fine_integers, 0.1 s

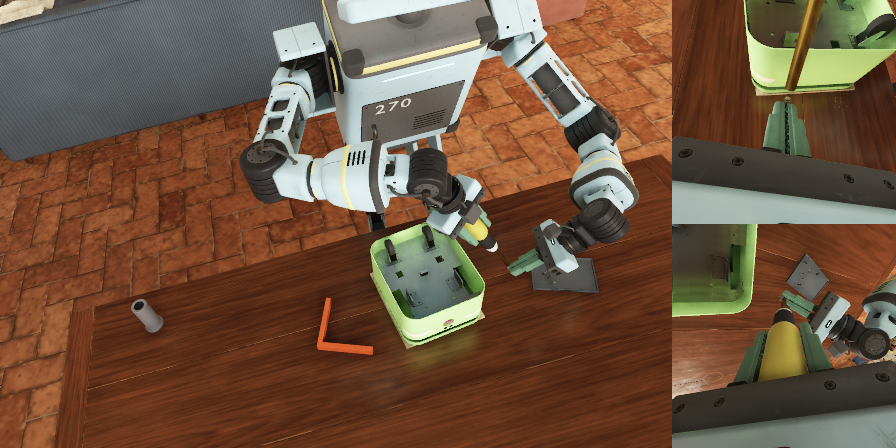R 525 -5 1043, 8 49 -87, -52 77 38, 36. L 540 93 884, -13 -73 -67, -98 18 0, 2. Base. Camera 1095 -323 1862, -64 5 -77, 23 97 -13
52467,-451,104279,-7360,27481,6883,3566,54037,9282,88400,15433,-18522,6917,167,0,0,0

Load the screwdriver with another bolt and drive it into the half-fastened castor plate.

52448,-465,104381,-7358,27467,6900,2565,54090,9366,88901,15438,-18522,6907,0,0,-16,0
